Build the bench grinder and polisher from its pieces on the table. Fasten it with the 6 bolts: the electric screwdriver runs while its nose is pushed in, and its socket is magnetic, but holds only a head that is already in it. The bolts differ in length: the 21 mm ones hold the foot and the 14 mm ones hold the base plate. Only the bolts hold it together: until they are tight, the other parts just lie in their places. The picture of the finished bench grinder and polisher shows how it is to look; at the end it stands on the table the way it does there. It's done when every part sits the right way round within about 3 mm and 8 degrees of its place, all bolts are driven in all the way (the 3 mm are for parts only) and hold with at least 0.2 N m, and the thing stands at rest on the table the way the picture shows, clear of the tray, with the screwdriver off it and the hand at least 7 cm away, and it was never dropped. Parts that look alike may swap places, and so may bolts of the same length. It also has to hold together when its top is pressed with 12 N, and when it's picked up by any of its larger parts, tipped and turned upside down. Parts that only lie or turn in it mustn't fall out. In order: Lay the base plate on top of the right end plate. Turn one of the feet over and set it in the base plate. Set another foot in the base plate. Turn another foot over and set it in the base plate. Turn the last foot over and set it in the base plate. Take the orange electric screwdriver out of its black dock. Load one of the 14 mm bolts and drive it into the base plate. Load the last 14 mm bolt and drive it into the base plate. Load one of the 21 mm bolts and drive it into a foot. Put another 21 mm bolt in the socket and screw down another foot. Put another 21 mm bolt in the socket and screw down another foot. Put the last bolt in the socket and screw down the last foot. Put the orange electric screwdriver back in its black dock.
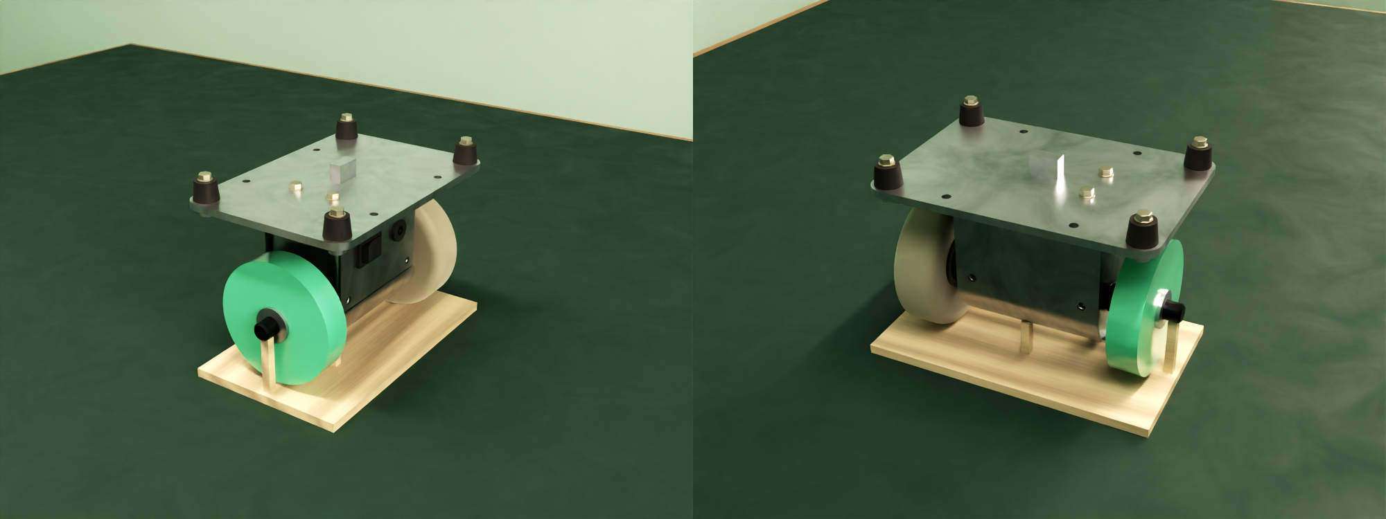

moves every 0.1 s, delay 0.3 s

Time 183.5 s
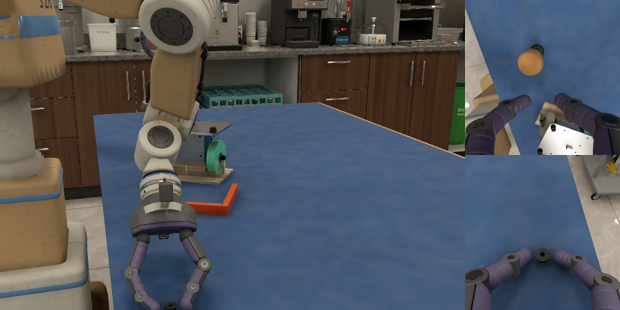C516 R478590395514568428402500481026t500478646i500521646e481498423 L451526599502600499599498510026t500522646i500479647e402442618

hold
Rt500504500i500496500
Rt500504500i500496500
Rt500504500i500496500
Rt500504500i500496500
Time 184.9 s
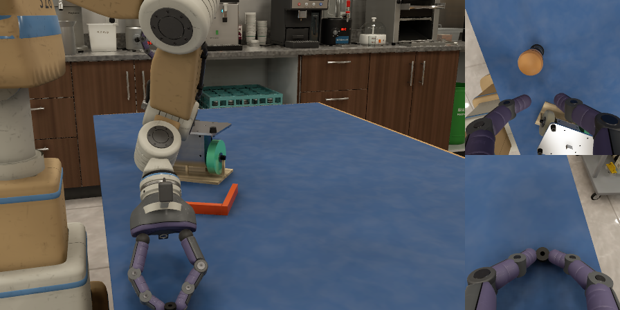C516 R478590395514568428402500481012t500486646i500514646e481498423 L451526599502600499599498510026t500522646i500479647e402442618

hold
hold
R499500499
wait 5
R499499499
R499497499
R499494499501500501500
R499492499506500502500
R500492498512500502500
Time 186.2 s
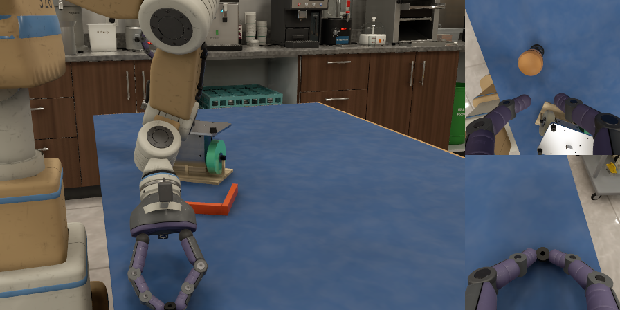C516 R478590395514568428402500481012t500486646i500514646e481498423 L451526599502600499599498510026t500522646i500479647e402442618

R500493496518500503500
R499494496523500505500
R499495496529501506500e474468411
R500497496533501507500
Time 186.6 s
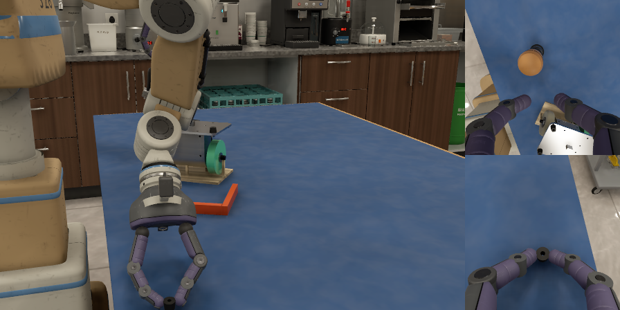C516 R478588395513575435402500481012t500486646i500514646e482492416 L451526599502600499599498510026t500522646i500479647e402442618

R500499495538500508500e430487405
R501500495543500508500e421498422
R502500491544500507500
R503500491542500506500
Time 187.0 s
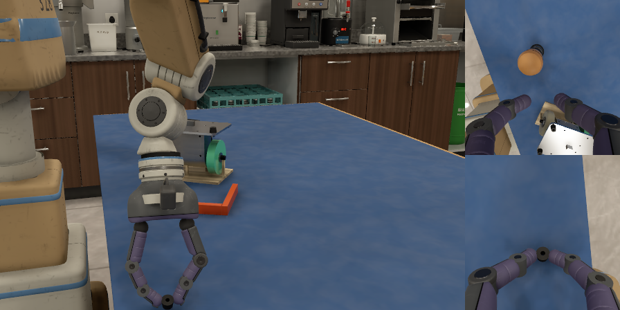C516 R477587394504594468402498482012t500486646i500514646e473479382 L451526599502600499599499510026t500522646i500479647e402442618

R503501494537500505500i500496499
R502503496531500504500
R500505496525500504500
R499506497518500503500
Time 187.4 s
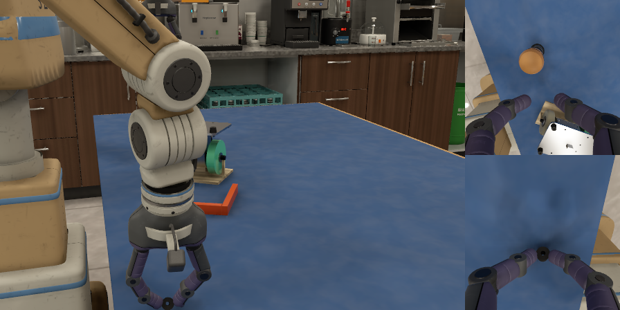C516 R478589394492596528402498481011t500486646i500514646e449479360 L451525599502600500599498510026t500522646i500479647e402442618

R498504498511500502500
hold
R498501500501501500500t500501499i500498499
Rt500499500i500501500
